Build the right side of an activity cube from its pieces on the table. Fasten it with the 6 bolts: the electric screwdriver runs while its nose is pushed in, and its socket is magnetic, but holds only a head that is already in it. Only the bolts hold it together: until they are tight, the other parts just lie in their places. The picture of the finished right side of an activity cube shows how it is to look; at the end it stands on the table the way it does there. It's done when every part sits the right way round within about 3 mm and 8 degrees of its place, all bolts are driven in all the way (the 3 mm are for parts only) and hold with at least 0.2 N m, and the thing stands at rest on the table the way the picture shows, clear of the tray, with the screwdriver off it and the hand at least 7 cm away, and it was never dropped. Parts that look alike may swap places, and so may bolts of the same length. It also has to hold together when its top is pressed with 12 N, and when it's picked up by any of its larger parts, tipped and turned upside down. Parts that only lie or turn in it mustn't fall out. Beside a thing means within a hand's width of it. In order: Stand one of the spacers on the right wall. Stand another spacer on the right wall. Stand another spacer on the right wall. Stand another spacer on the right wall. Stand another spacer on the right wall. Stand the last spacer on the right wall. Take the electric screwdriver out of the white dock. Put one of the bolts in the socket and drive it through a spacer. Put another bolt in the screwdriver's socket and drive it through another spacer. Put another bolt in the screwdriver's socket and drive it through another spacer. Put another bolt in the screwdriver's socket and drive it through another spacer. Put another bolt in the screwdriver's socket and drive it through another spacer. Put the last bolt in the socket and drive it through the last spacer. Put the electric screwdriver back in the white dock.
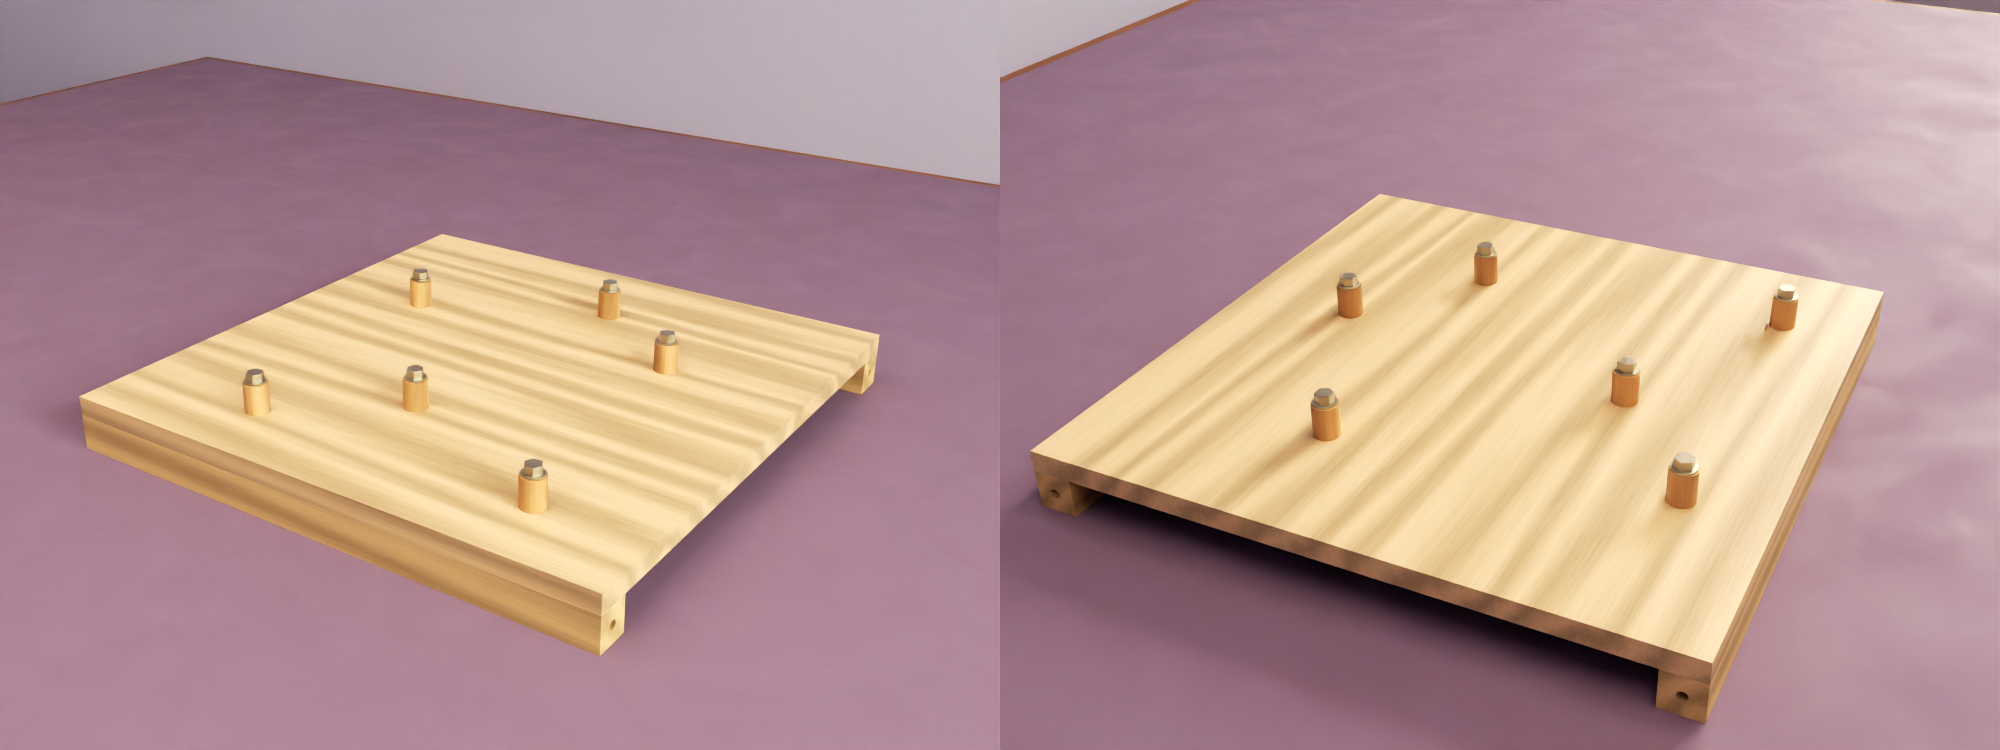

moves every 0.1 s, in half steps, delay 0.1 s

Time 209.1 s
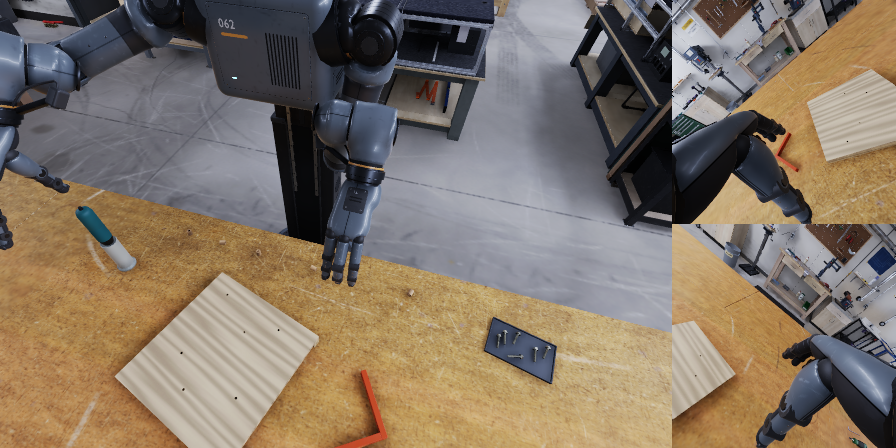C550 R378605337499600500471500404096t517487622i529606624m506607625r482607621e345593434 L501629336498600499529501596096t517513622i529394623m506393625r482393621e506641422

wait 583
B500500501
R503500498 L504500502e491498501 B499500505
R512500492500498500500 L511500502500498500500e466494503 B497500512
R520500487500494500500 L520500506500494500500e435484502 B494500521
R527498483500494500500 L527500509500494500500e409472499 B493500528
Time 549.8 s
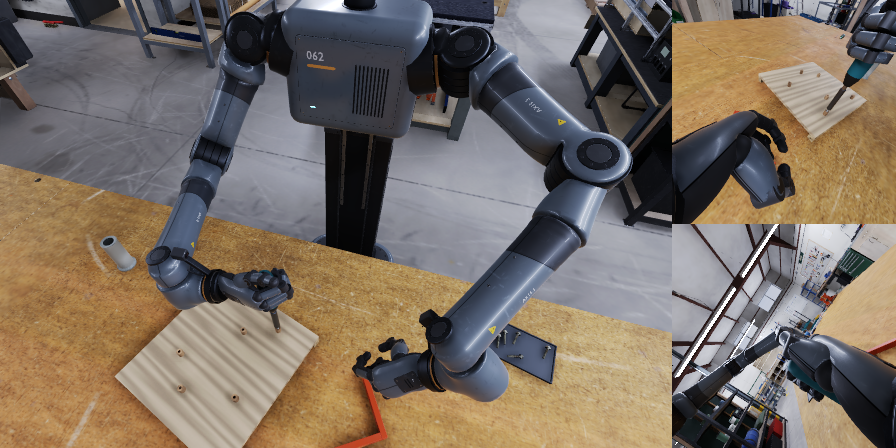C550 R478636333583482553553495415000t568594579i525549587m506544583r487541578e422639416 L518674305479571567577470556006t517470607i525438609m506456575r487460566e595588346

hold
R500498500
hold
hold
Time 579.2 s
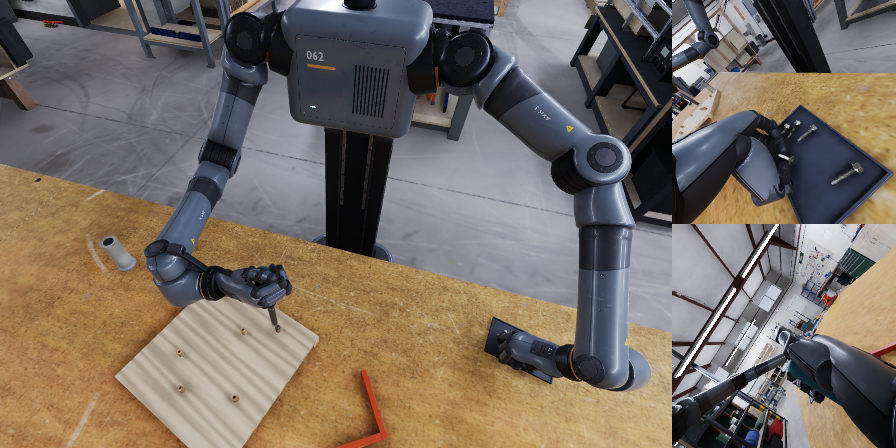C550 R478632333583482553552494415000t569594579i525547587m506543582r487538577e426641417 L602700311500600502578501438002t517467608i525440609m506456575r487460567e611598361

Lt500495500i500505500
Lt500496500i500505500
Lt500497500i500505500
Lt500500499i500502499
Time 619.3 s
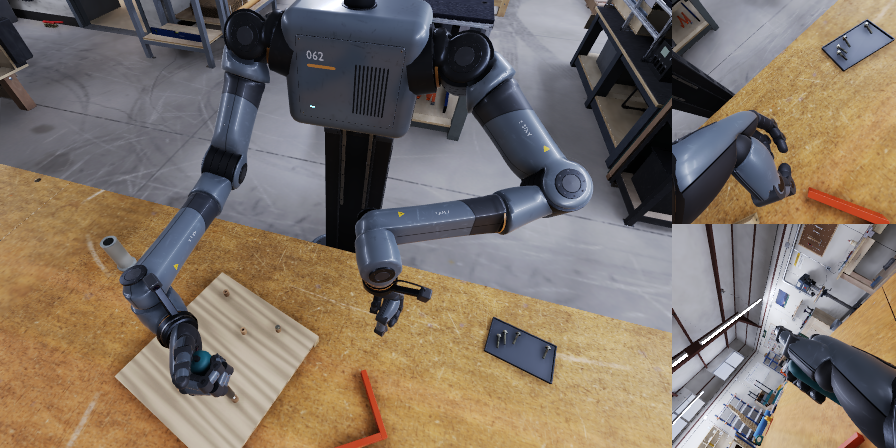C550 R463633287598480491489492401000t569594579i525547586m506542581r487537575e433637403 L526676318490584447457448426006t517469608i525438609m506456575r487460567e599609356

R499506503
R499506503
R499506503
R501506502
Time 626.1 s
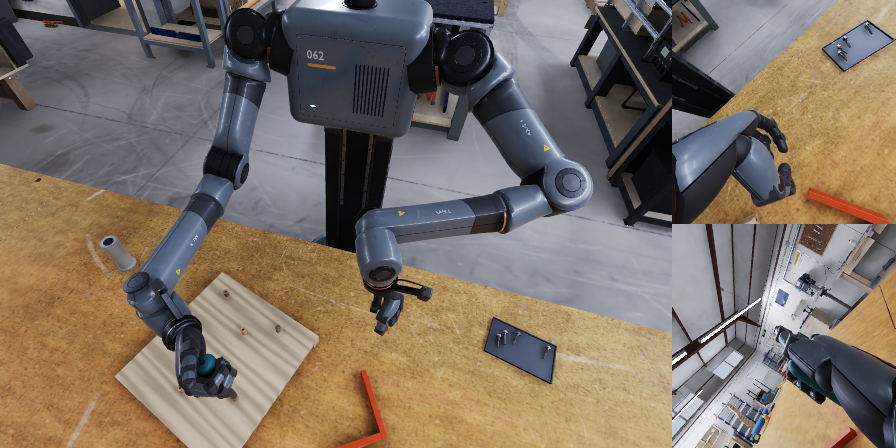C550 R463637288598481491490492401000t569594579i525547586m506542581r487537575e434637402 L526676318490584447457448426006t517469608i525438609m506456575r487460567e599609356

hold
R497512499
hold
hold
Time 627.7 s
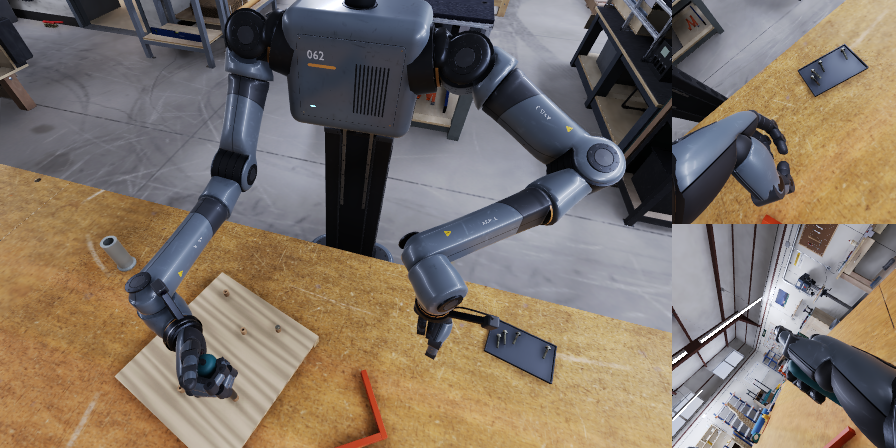C550 R463638288598481491490491401000t569594579i525547586m506542581r487537575e439638401 L554676306496587451465452419000t518465605i525443607m506456572r487460564e612599362

L574510497516468499500t499503502i500496502m500500503r500500503
L567512500516468499500
L562514503517470501500t499503502i500497502
R497512499 L558514505518470502500
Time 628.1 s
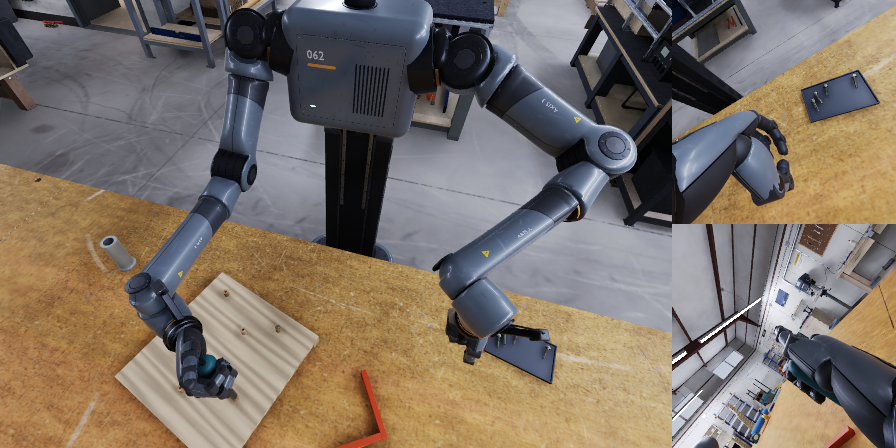C550 R463638288598481491490491401000t569594579i525547586m506542581r487537575e439638401 L570678306506592462486463408001t518466607i525441608m506457574r487460566e615597365

L557516506517468504500
L554518510515468505500
Ri500499494m500500494r500501494 L553518511515470505500
R496512500 L550514511515470505500
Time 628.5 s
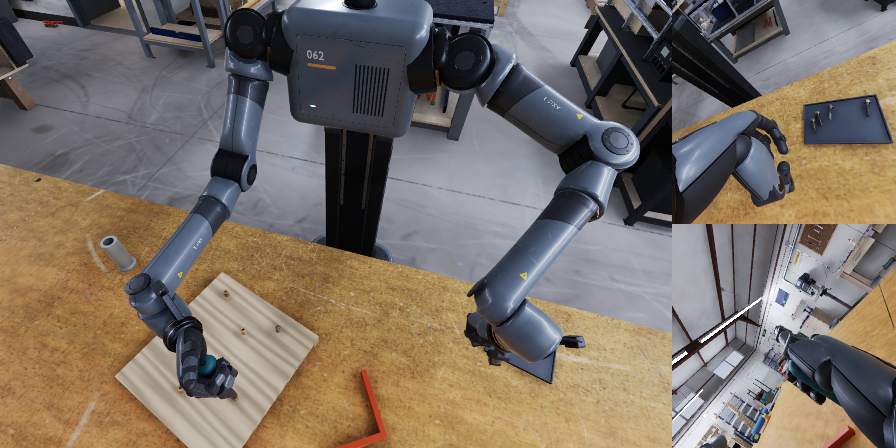C550 R463639288598481492490491401000t569594578i524546586m506542581r487536575e439638401 L583682309511596475509474404002t517467608i525441609m506456575r487460567e617597367

L546514513516470506500
L545514511514470507500
L544516509513468508500
R498512501 L544520509513468508500
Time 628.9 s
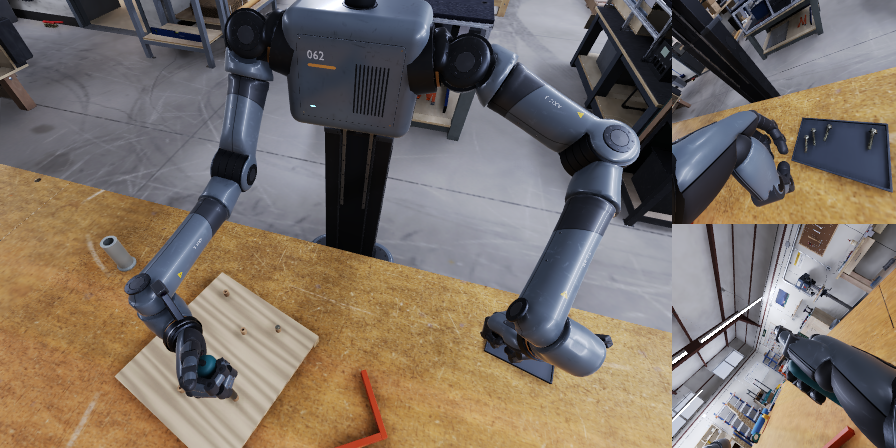C550 R463639288598481491490491401000t569594578i524546586m506542581r487536575e439638401 L593685312510599489533486406002t517467608i525441609m506456575r487460567e618597369

L543520511514470510500
L539520513512472511500
L534520512508474509500
L525520510506482506500
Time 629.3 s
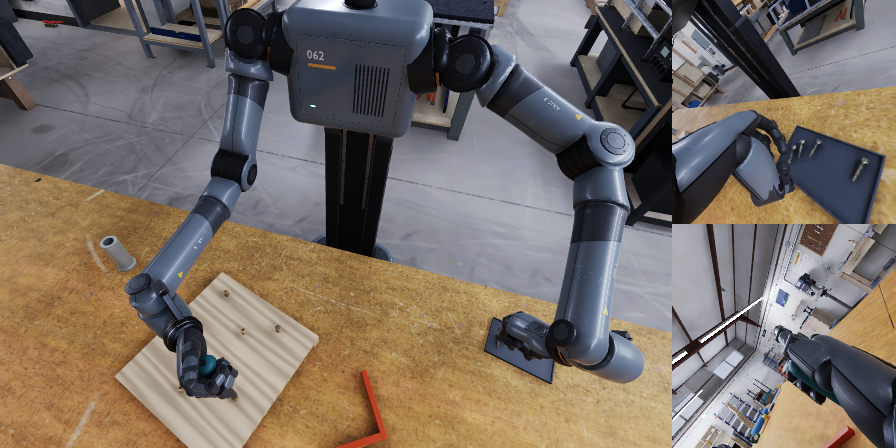C550 R463639288598481491490491401000t569594578i524546586m506542581r487536575e439638401 L602689315503600499554498416002t517467608i525441609m506456575r487460567e618600370

R496512500 L517518508505490504500
L508510505
L501504502500498500500
hold
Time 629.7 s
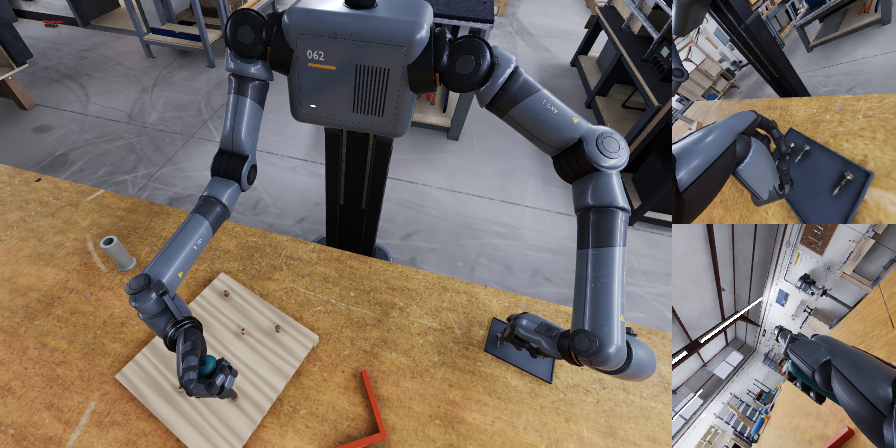C550 R463639288598481491490491401000t569594578i524546586m506542581r487536575e439638401 L605692317500600502559501420002t517467608i525441609m506456575r487460567e618601370

hold
hold
R497510499
R496504500e493500504
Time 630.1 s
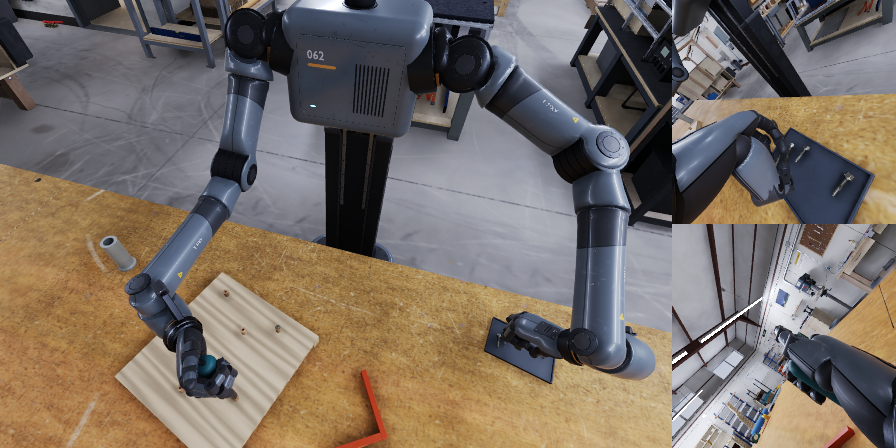C550 R463639288598481491490491401000t569594578i524546586m506542581r487536575e439638401 L605692317501600502560501420002t517467608i525441609m506456575r487460567e618601371

R496498500
R496494500e487500506
R497488499
R497478499e483498506
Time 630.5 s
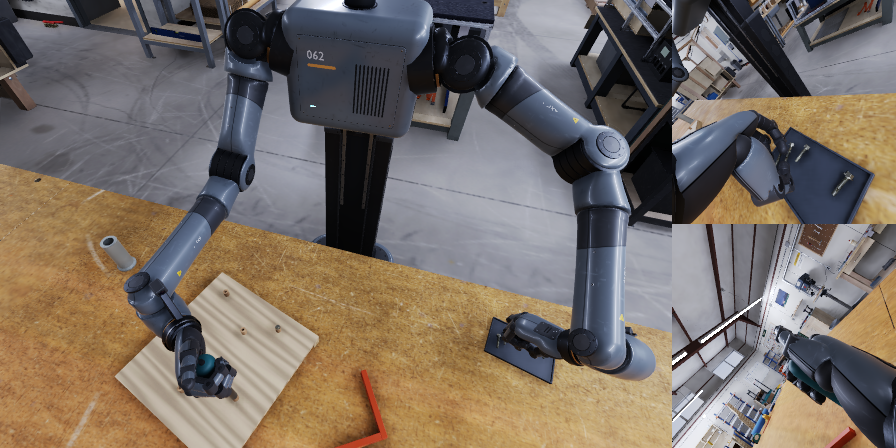C550 R463638287598481491489492401000t569594579i524546586m506542581r487536575e436638402 L605693317501600502560501420002t517467608i525441609m506456575r487460567e618601371

R500470500e478496507
R501472502
R500480500e486498504
R499490498
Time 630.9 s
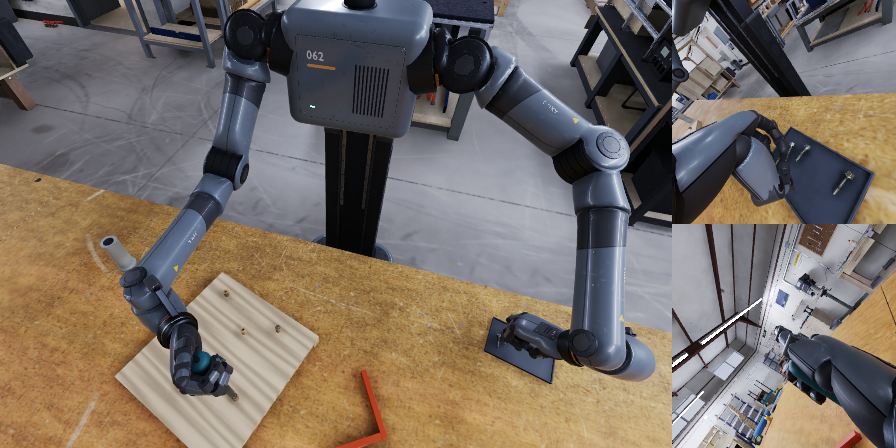C550 R462632287598480491490492401000t569594579i524546586m506541581r487536575e433637403 L605692317501600502560501420002t517467608i525441609m506456575r487460567e618601371

hold
R501498502
hold
hold
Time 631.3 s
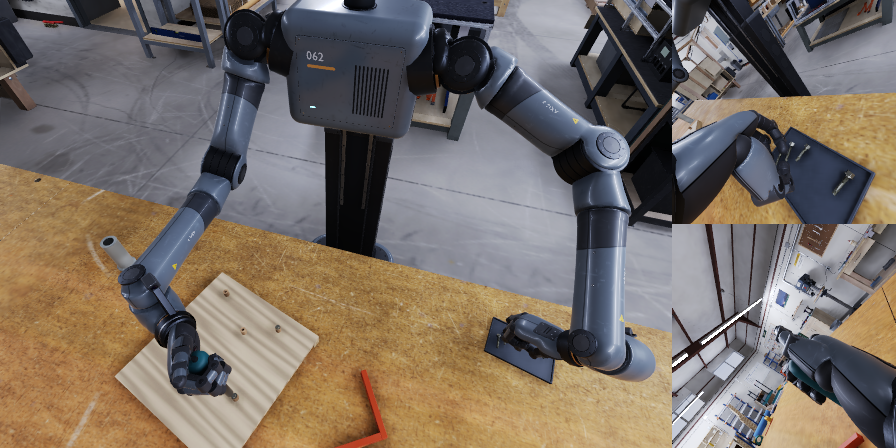C550 R462632287598480491489492401000t569594579i524546586m506541581r487536575e433637403 L605693317501600502560501420002t517467608i525441609m506456575r487460567e618601371

hold
hold
hold
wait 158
L502500503
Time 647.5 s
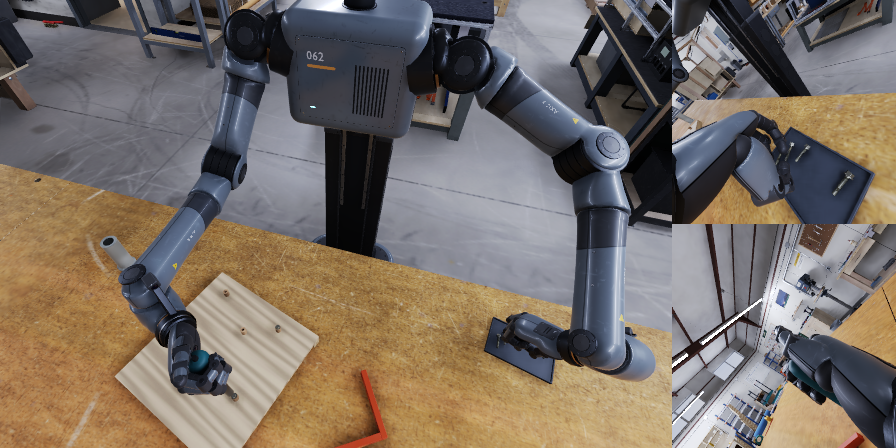C550 R462632287598480491489492401000t569594579i524546586m506541581r487536575e433637403 L605693317501600502560501420002t517467608i525441609m506456575r487460567e618601371

L507502510
L508506516
L508512519
L506516517
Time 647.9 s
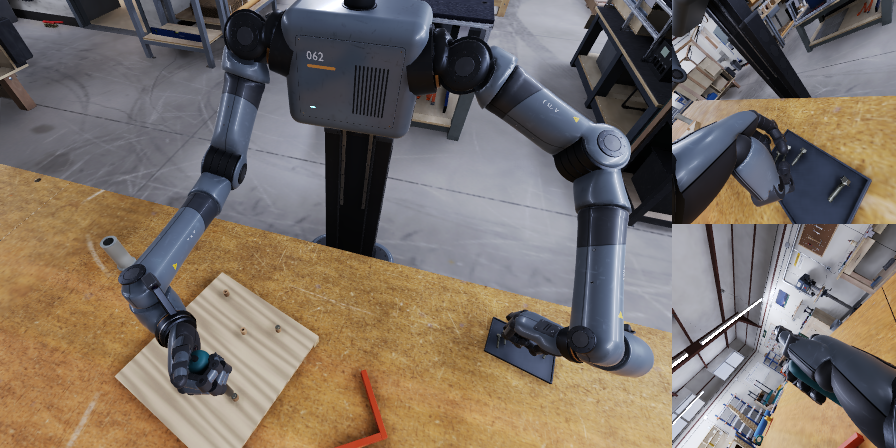C550 R462632287598480491489492401000t569594579i524546586m506541581r487536575e433637403 L606694320501600502560501420002t517467608i525441609m506456575r487460567e619601372

L506518513500498500500
L504518509
L502516506
L502514503
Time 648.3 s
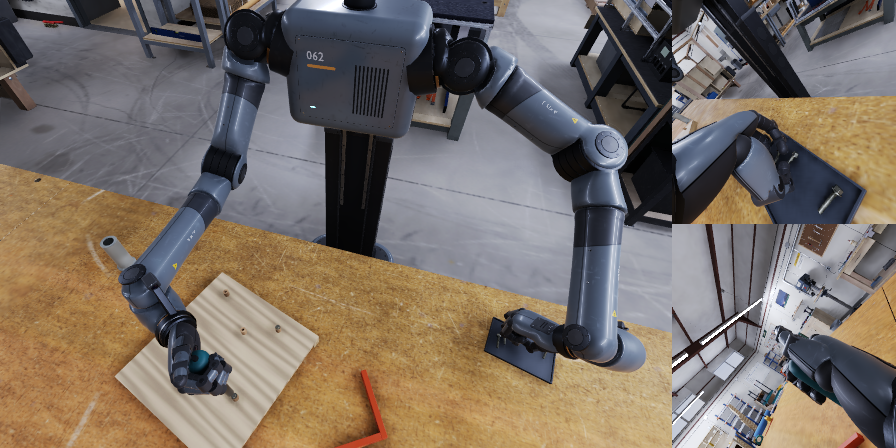C550 R462632287598480491489492401000t569594579i524546586m506541581r487536575e433637403 L607698322501600502560501420002t517467608i525441609m506456575r487460567e619603373

L501512502
L500510500
L500508500
L500504500
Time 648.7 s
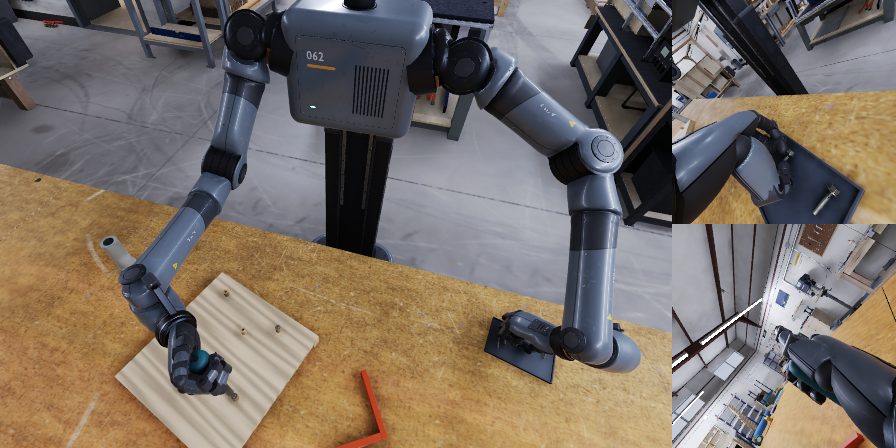C550 R462632287598480491489492401000t569594579i524546586m506541581r487536575e433637403 L607700322501600502560501420002t517467608i525441609m506456575r487460567e618604373

hold
Lt500498500i500501500
Lt500494500i500505500
hold
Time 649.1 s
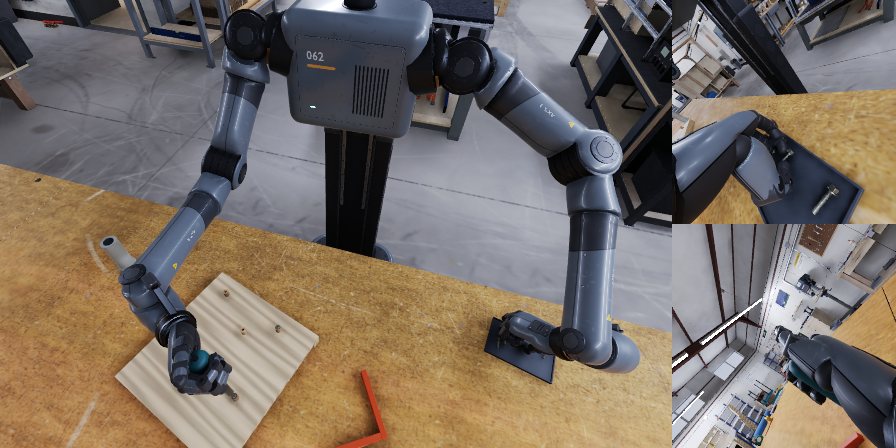C550 R462632287598480491489492401000t569594579i524546586m506541581r487536575e433637403 L607701322501600502560501420000t517464607i525442609m506456575r487460567e618605373

Li500505500
Lt500497500i500505500
Lt501499499i500502499
Lt501498498i500502498m500500498r500500498
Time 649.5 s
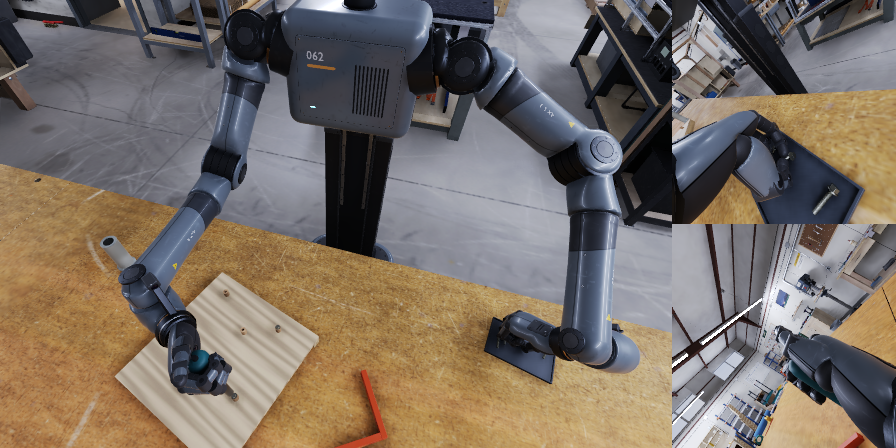C550 R462632287598480491489492401000t569594579i524546586m506541581r487536575e433637403 L607700322501600502560501420000t517461608i525447609m506456575r487460567e618604373

Lt501496498i500504498m500500497r500500497
Lm500500497
Lm500500498r500499498
hold
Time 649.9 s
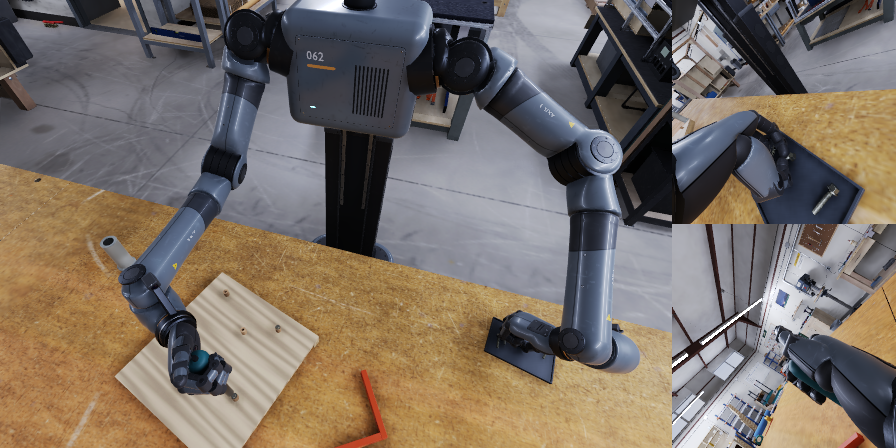C550 R462632287598480491489492401000t569594579i524546586m506541581r487536575e433637403 L607700322501600502560501420000t517461607i524447609m506456571r487460564e618604373

R502494503 L498496501m500500499
R509480513 L497482502r500500499e506482498
R514466525 L497470502502496499500
R515454538 L497472502503488491500t501496498i500504497m500500499
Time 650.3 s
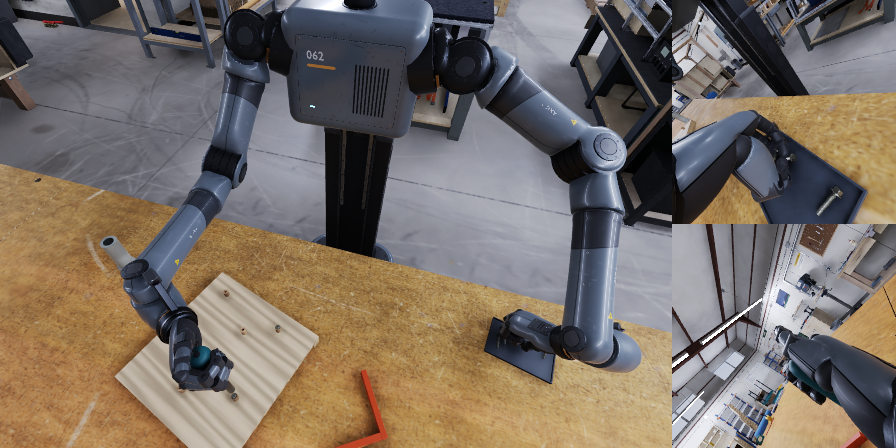C550 R464628290598481491489492401000t569594579i524546586m506541581r487536575e432638406 L606697322501600502561501421000t517460607i524447609m506456570r487459562e619601373

R517446544 L495480503505478485500t501495498i500505497r500500499
R520438549498496501500e476514544 L494484502505472482500m500500498r500500498
R522436552498494501500 L491486501507470481500t502494498i500506496
R520436554498492501500 L488488500509470480500t502495498m500500498
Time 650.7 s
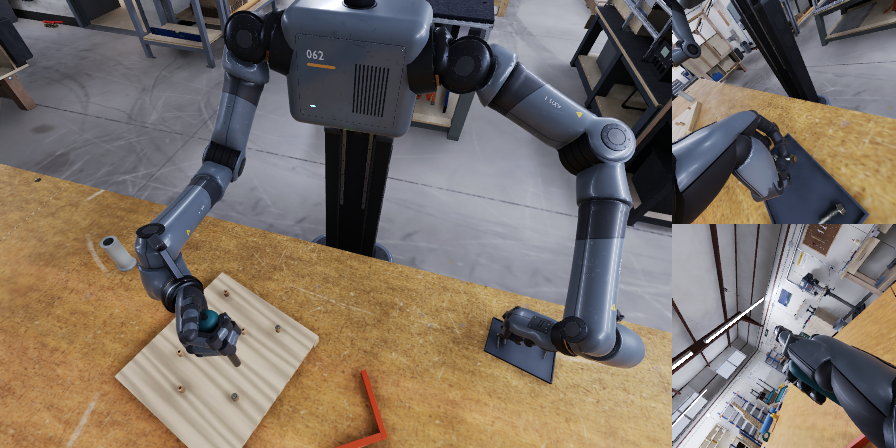C550 R468616300598481493491492401000t569594579i524546586m506541581r487536574e428642416 L605693323513599508575496434000t517460607i524447609m506456569r487459561e621599374

R520436556497492499500 L487488499510470482500t502497499i500504498
R520436556497492499500 L486490497511470483500m500500501r500500501
R521438558498492501500 L486492497511470483500
R521440555498492501500 L484494498512470482500t501497499i500504497
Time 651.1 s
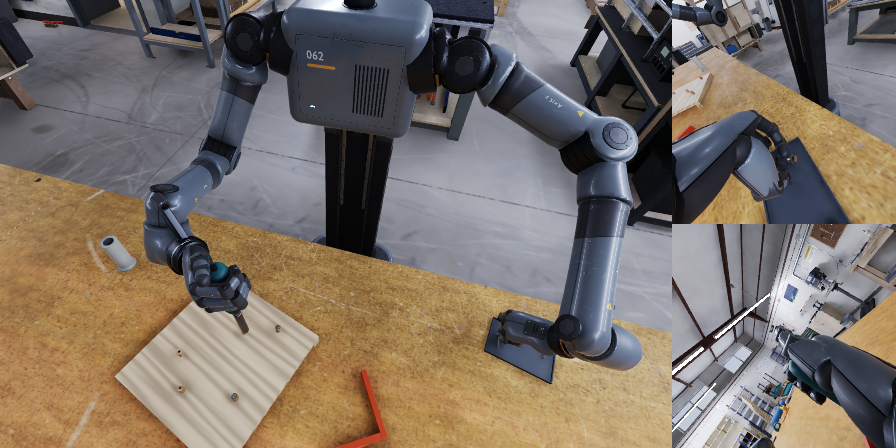C550 R472602313598481499497491400000t569594579i524546586m506541581r487536574e423642424 L603691322523595520587489452000t517460607i524447609m506456569r487459561e620598373

R521442551497492499500 L483494499514470484500m500500501r500500501
R518448543498494501500m500500494 L483494499514470484500
R516456535498496501500 L480494499515470486500
R515466526500496500500 L477494498516470487500
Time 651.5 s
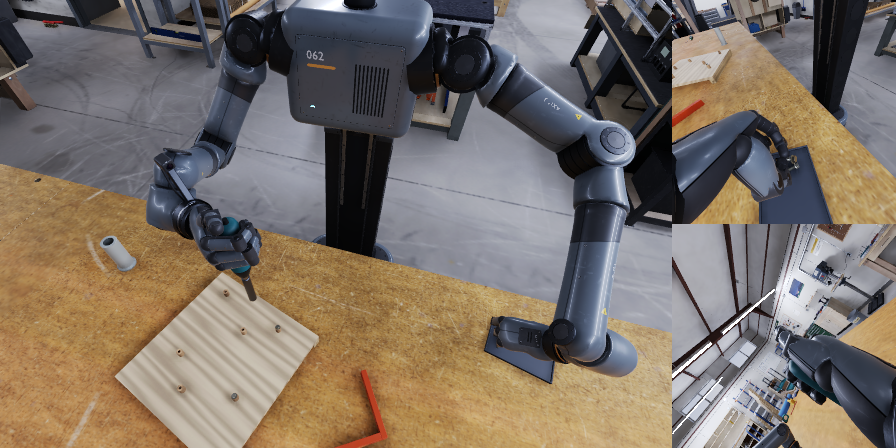C550 R476591322598480503501490401000t569594579i524546585m506541581r487536574e420641428 L599690322528589536594482472000t517460607i524447609m506456570r487459562e618599370

R509478518 L478494500516470487500
L478494500518470488500
L474494500520470490500
Rr500501494 L474494500518470491500e487502484
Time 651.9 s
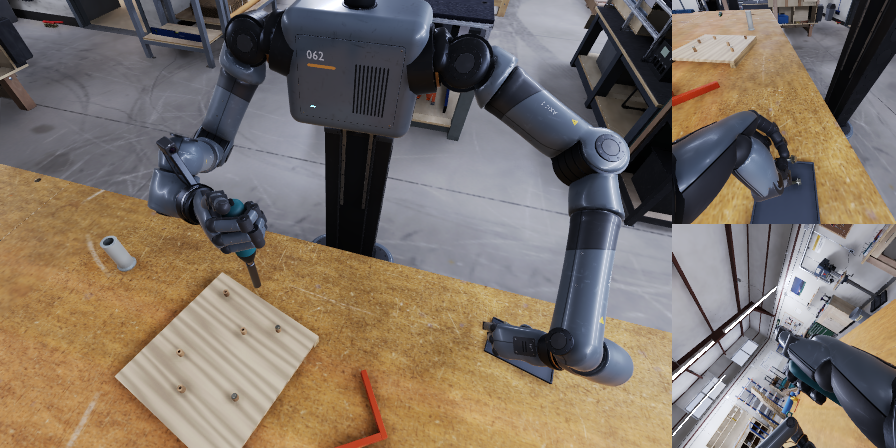C550 R478588325598480504502490401000t569594579i524546585m506541581r487536574e419640428 L594688323525580554597476491000t517460607i524447609m506456570r487459562e615602368

R500498500 L474492500518470491500
L472492501519470492500
R501498502498500501500 L469492501520470494500
L468492499520470494500
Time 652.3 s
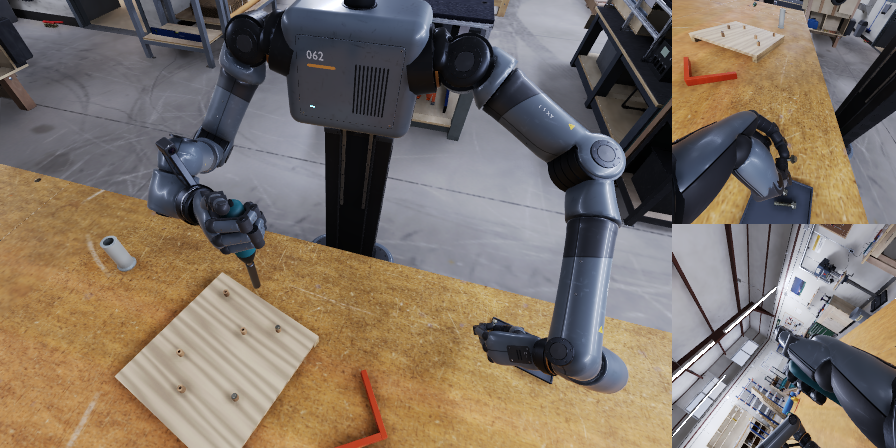C550 R478588325598480504502490401000t569594579i524546585m506541581r487535574e419641428 L587686323515570570595470509000t517460607i524447609m506456570r487459562e613603365

L465492501521470496500
L462492501521470499500
L460492500521470499500
L457490499522468500500
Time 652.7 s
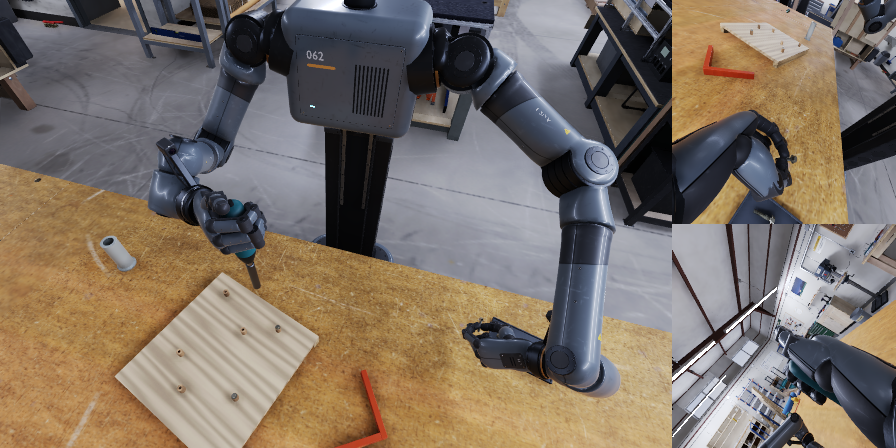C550 R477588324598480504502489401000t569594579i524546585m506541581r487535574e419641428 L578684324500557582590465525000t517460607i524447609m506456570r487459562e611605364

L455490501520468501500
L454494503521470503500
L450496504519470504500
L446496502519470504500
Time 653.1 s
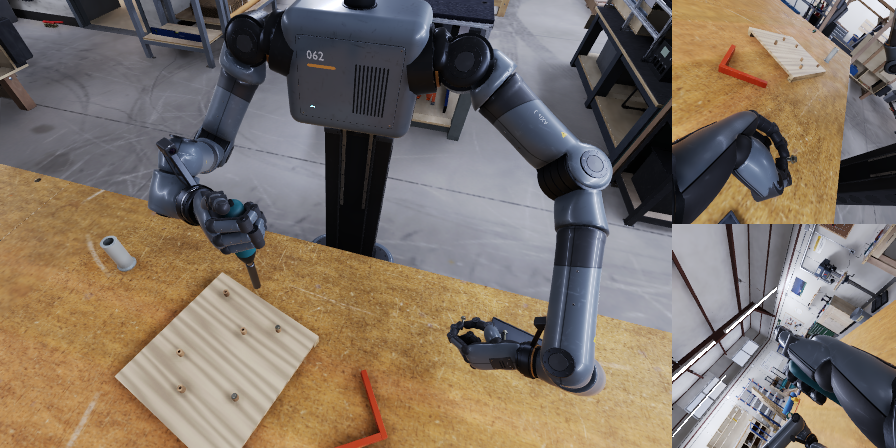C550 R477588324598480504502489401000t569594579i524546585m506541581r487535574e419641428 L567682324479544587584462539000t517460607i524447609m506456570r487459562e610607365

L442494499520470506500e500506504
L436492501520468509500
L431492500520468509500
L426492500518470510500
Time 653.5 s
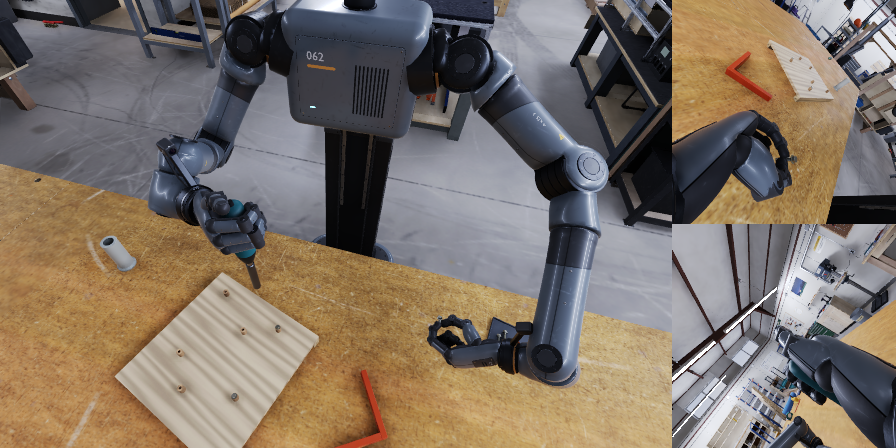C550 R477588324598480504502489401000t569594579i524546585m506541581r487535574e419641428 L552680323457528586575459552000t517460607i524447609m506456570r487459562e610609366

L422492501518470510500
L417490501517468511500
L411490503516468514500i500505497e501514513
L405492504516470514500
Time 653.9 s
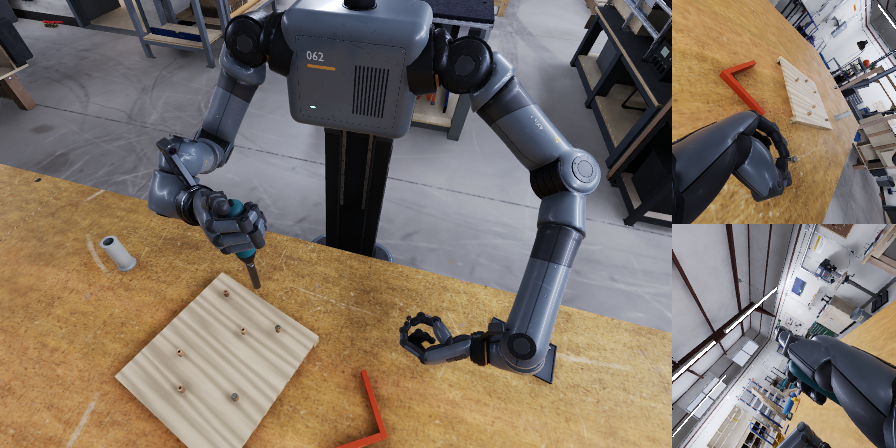C550 R478588325598480504502489401000t569594579i524546585m506541581r487535574e419641428 L533677323437513576566457562000t517460607i524447609m506456570r487459562e610613369

L401494505515474512500
L398496504512476511500e481542519
L397496503509478511500t502497499
L400492503507478510500
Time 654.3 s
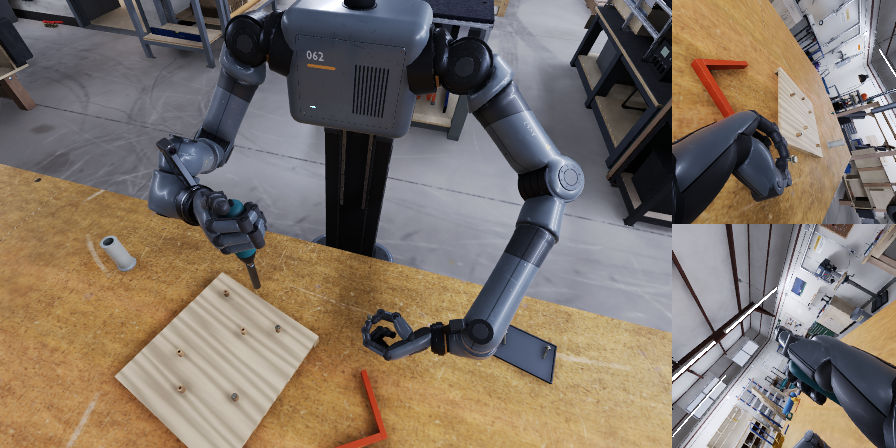C550 R477588324598480504502489401000t569594579i524546585m506541581r487535574e419641428 L511675323423499564558456569000t517460607i524447609m506456570r487459562e606620372

L402488504505480508500
L402492506505482508500
L399494506505486508500e459524488
L396494505503490505500
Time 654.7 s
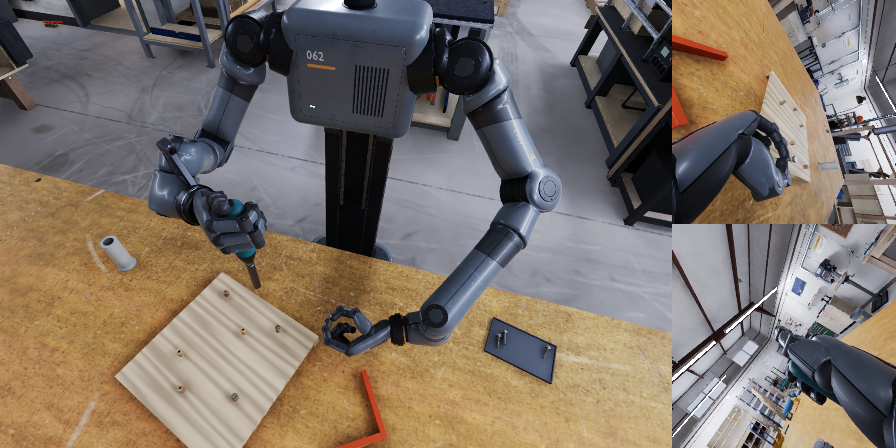C550 R478588325598480504502489401000t569594579i524546585m506541581r487535574e419641428 L489673323416491554552456573000t517460607i524447609m506456570r487459562e599627371

L398494504501492502500
L401496502
L413498499500498500500
L432496499
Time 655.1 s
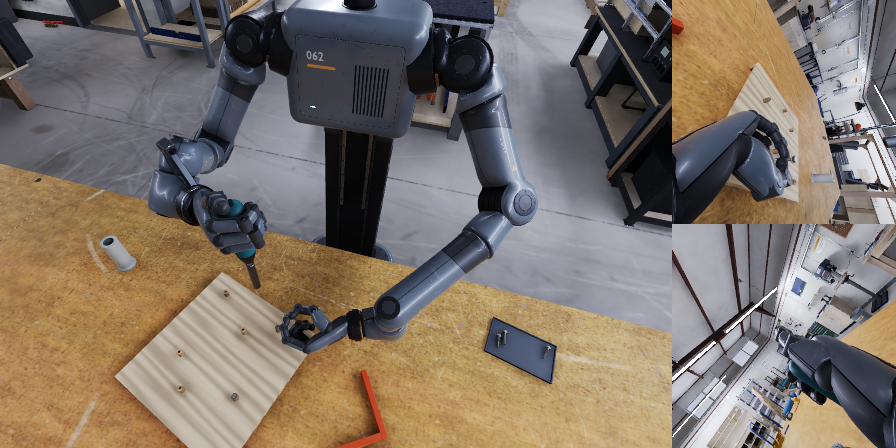C550 R477588325598480504502489401000t569594579i524546585m506541581r487535574e419641428 L467672323415489551550456574000t517460607i524447609m506456570r487459562e586630366

L453498502
L479498501
hold
hold
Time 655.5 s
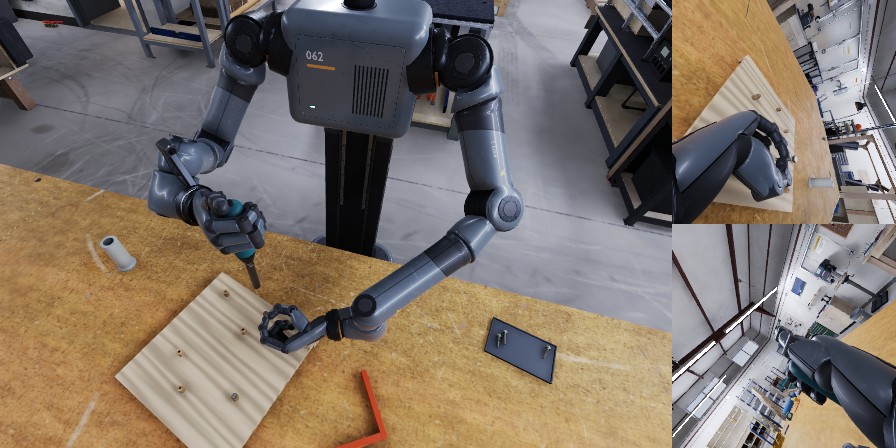C550 R477588325598480504502489401000t569594579i524546585m506541581r487535574e419641428 L461672323415489551550456575000t517460607i524447609m506456570r487459562e582631365

L500500500
hold
hold
hold
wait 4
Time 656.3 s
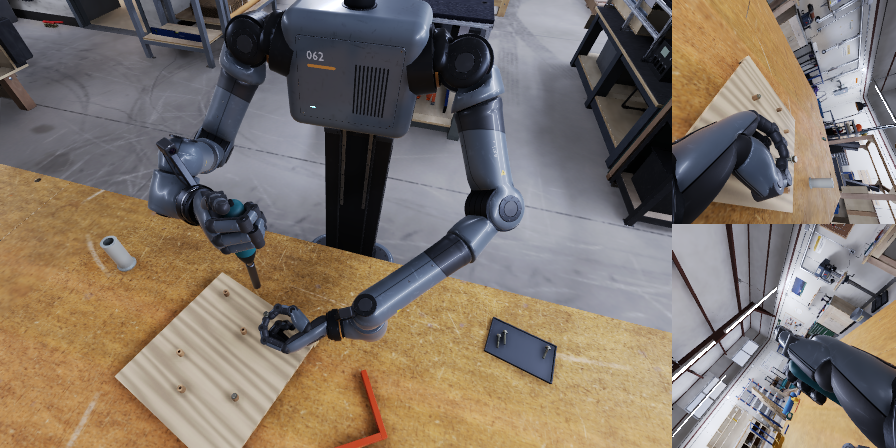C550 R477588324598480504502489401000t569594579i524546585m506541581r487535574e419641428 L461672323414490551550456575000t517460607i524447609m506456570r487459562e582631365

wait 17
Lt502498499
hold
hold
hold
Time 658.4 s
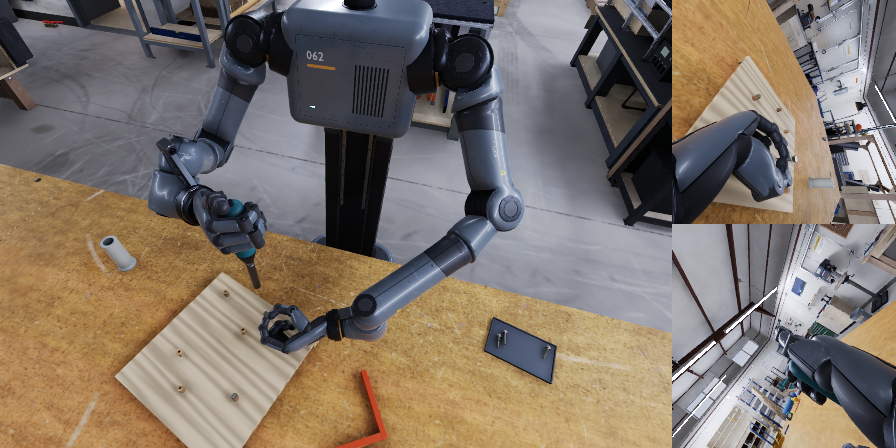C550 R477588324598480504502489401000t569594579i524546585m506541581r487535574e419641428 L461672323414490551550456575000t517461607i524448609m506456570r487459562e582631365

hold
hold
hold
hold
Lt501497499
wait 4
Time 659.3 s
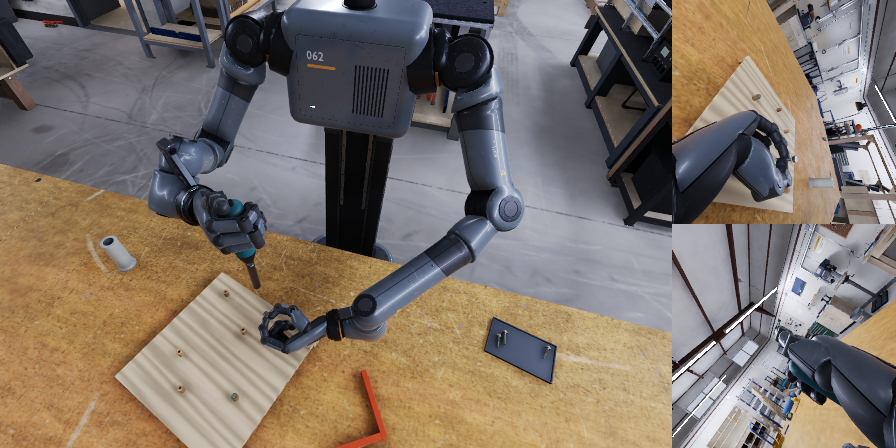C550 R477588324598480504502489401000t569594579i524546585m506541581r487535574e419641428 L461672323414490551550456575000t517461607i524448609m506456570r487459562e582631365

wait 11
R501504502501498502500 L501498502500502500500
R499518503500494500500 L501500502502504499500
R498534504498488501500 L502500499502504496500
R497544507499482503500m500500494 L500500500502504496500
R498550508499478503500 L500500500501504497500e499488487
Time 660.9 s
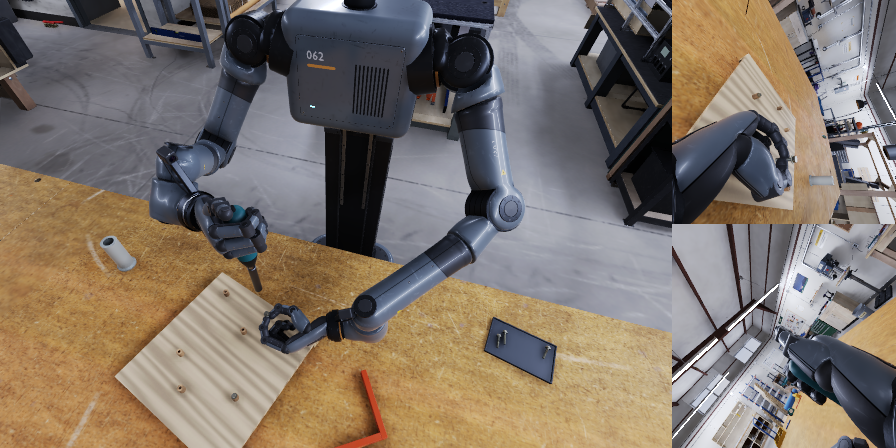C550 R477594325597480510508489401000t569594579i524546585m506541580r487535574e421642428 L462672323416490553551454573000t517461607i524448609m506456570r487459562e582629363

R498554511498476501500 L501500502501504497500
R499554510498478501500 L501498502502504496500
R499550506498484501500i500499494 L501500502503504498500
R500544500498490501500 L500500500503504498500
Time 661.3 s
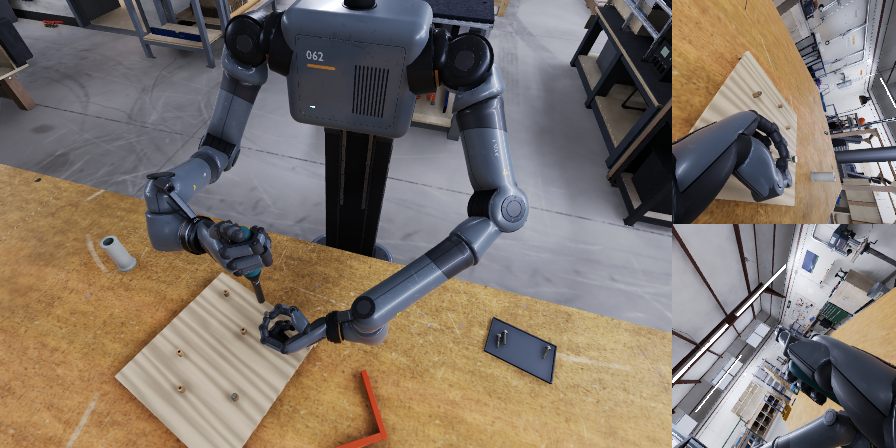C550 R477606328595480526524489404000t569594579i524546585m506541580r487535574e424643426 L462672323417492555552452571000t517461607i524448609m506456570r487459562e581627361

R500536500 L498498501502506496500
R503526501
R501518502
R501512502
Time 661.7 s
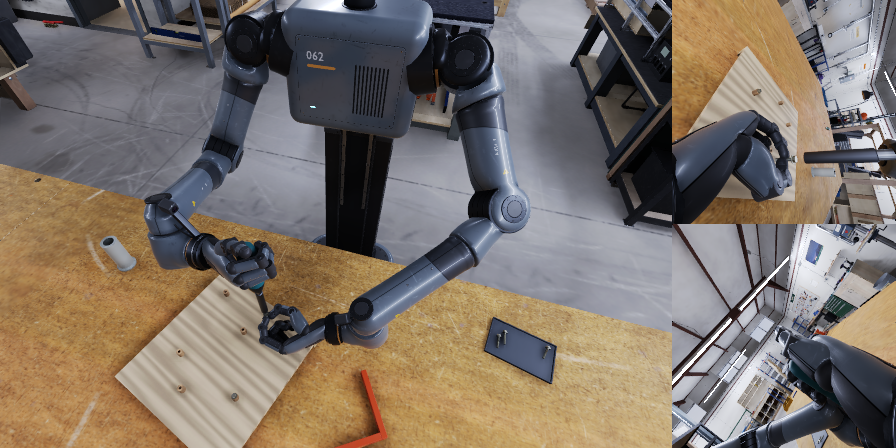C550 R477613328594480529527488404000t569594579i524545585m506541580r487535574e426644426 L461672324419492557553450569000t517461607i524448609m506456570r487459562e581626359

hold
hold
hold
hold
hold
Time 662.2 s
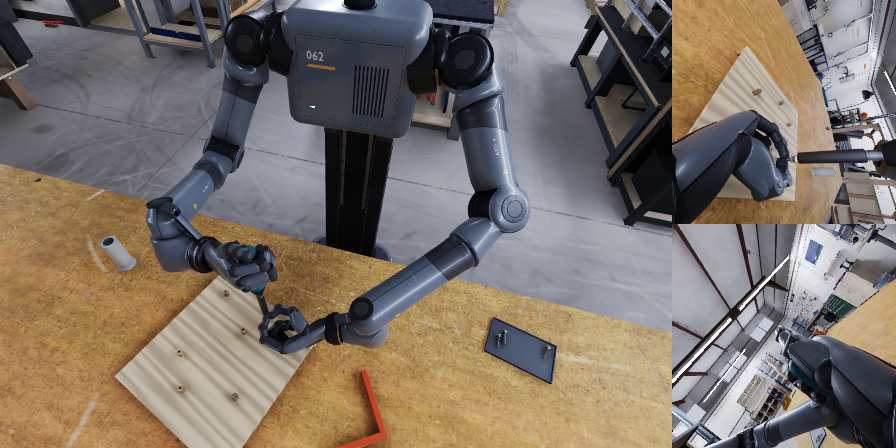C550 R477614328594480528527488404000t569594579i524545585m506541580r487535574e426644426 L462672324418492557553450569000t517461607i524448609m506456570r487459562e581626359

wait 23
L500498500
L499496498
L500494500498500501500
L501494502
L503494501
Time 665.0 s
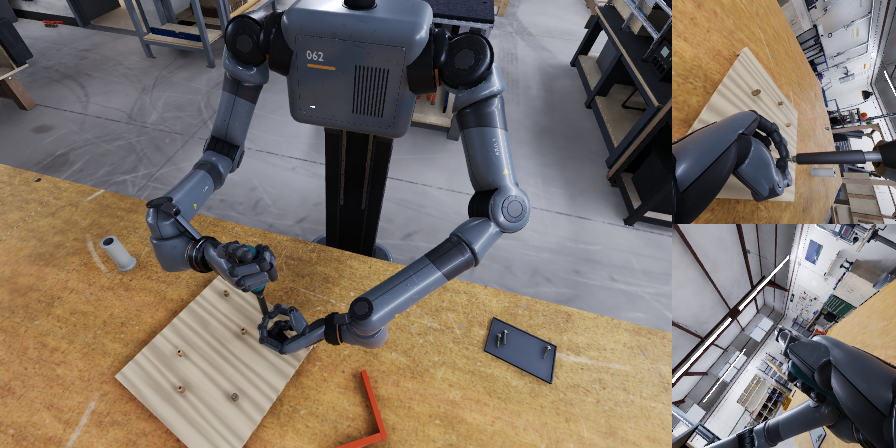C550 R477614328594480528527488404000t569594579i524545585m506541580r487535574e426644426 L461671323419492557553451569000t517461607i524448609m506456570r487459562e581626359

L502496499
L499498498
L498498497
hold
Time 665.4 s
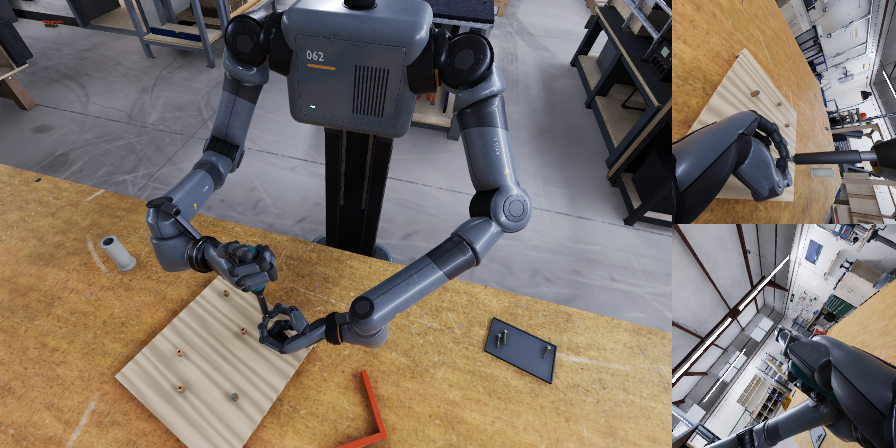C550 R477614328594480528527488404000t569594579i524545585m506541580r487535574e426644426 L461671323419492557553451569000t517460607i524448609m506456570r487459562e581626359

L503498501
L502498503
L500500504
hold
